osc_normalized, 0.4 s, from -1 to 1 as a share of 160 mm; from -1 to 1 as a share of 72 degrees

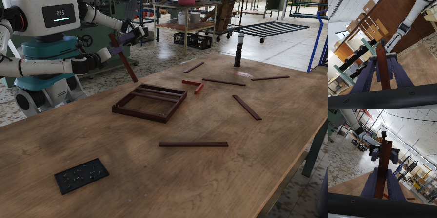R 488 -12 253, -1 100 0, 86 1 50, 23. L 468 7 288, -1 -100 0, -86 0 -50, 46. Base. Camera 1181 -967 559, -38 80 -47, 90 43 0

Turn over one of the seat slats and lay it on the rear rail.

[0.000, 0.000, 0.000, 0.000, 0.000, 0.000, 1.00, -0.002, -0.006, 0.001, 0.000, 0.000, 0.000, 0.90, 0.000, 0.000, 0.000]
